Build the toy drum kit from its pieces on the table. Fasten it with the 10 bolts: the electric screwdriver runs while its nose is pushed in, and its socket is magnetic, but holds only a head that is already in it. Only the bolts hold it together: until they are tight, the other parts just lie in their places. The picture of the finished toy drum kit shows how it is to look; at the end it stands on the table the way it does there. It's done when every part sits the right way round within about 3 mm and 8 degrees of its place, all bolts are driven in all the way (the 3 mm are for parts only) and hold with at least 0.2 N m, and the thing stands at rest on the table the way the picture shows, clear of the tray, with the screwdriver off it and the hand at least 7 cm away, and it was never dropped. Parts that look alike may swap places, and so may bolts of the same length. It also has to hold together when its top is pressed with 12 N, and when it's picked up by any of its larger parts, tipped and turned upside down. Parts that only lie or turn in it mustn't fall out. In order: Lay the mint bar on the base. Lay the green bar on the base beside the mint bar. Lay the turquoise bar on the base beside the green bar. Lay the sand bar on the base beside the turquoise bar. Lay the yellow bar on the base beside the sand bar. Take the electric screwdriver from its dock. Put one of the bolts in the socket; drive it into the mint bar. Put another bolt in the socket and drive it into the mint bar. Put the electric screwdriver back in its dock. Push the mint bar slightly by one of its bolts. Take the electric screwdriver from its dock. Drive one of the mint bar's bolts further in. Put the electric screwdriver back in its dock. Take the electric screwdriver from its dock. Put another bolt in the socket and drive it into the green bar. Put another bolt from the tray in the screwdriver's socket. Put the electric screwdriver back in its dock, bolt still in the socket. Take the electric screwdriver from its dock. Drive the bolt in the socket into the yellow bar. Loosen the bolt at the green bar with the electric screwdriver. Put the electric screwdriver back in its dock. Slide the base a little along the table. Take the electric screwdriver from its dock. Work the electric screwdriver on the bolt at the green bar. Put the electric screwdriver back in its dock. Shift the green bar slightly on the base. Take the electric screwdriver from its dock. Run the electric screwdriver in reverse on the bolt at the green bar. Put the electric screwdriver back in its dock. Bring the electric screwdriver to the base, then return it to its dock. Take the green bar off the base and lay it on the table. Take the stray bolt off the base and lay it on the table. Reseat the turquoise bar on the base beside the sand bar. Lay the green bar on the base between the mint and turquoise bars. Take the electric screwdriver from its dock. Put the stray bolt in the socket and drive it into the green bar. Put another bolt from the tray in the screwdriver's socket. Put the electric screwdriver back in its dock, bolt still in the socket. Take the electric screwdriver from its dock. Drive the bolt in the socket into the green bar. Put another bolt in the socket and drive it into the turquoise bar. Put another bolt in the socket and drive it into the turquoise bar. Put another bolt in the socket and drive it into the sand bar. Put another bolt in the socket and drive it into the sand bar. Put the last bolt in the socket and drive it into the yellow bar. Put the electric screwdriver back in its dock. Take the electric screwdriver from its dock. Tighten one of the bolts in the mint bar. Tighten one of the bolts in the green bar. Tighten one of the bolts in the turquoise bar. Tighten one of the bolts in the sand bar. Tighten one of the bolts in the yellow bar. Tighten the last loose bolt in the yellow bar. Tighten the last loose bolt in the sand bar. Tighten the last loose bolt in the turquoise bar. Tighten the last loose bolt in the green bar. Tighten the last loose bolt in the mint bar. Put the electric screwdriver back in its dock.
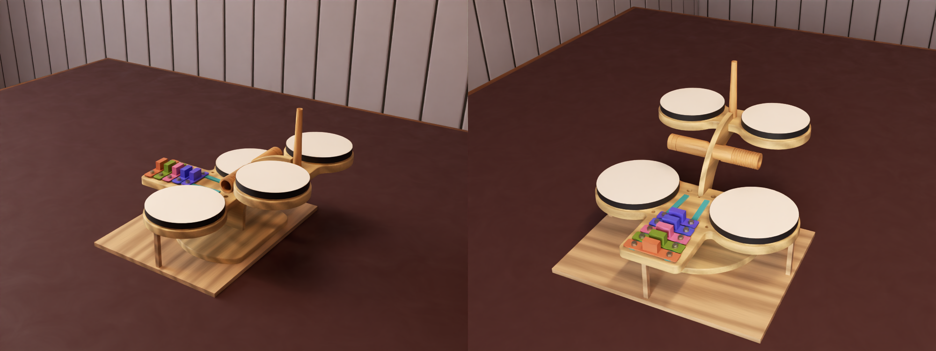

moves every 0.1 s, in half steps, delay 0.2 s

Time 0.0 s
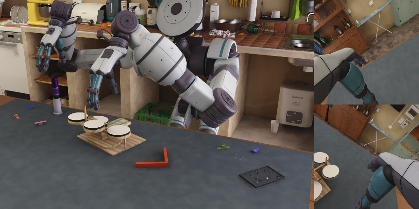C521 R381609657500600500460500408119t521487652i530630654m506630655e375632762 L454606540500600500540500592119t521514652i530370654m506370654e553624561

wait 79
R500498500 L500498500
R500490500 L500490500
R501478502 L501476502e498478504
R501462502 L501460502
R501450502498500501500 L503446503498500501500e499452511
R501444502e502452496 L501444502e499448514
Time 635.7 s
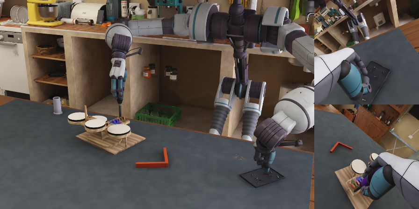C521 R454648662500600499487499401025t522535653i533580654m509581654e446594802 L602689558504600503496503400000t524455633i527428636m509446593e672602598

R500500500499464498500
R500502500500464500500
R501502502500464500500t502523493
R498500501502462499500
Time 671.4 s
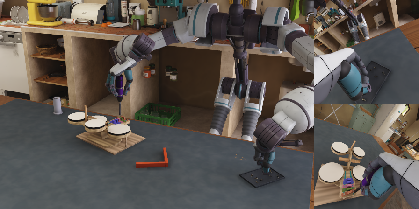C521 R455645661496600500405496470025t522535653i533580654m509581654e447626773 L602689558504600503496503400000t524455633i527428636m509446593e672602598

hold
R500500500
Rt500525492
hold
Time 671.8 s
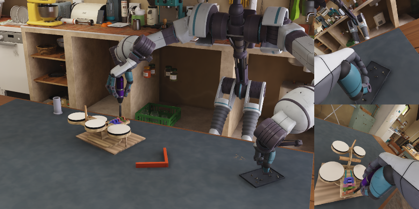C521 R455646661496600500405496470025t522535653i533580654m509581654e447626774 L602689558504600503496503400000t524455633i527428636m509446593e672602598

hold
hold
hold
Ri499491498
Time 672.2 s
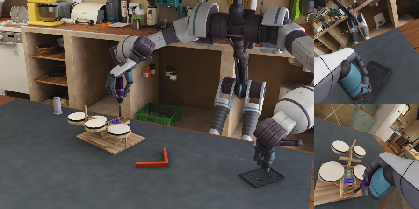C521 R455647661496600500405496470025t521535653i533580654m509581654e447626774 L602689558504600503496503400000t524455633i527428636m509446593e672602598

hold
hold
Rt501525492m499486495
hold
Rt501524492
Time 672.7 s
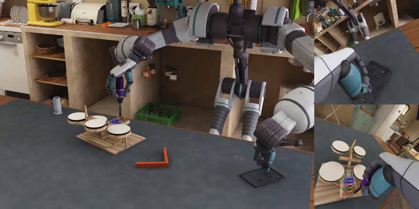C521 R455647661496600500405496470025t521536653i534580654m509581654e447626774 L602689558504600503496503400000t524455633i527428636m509446593e672602598

hold
Rt502523493
Ri498492497
Rt501522493
Rm499487495
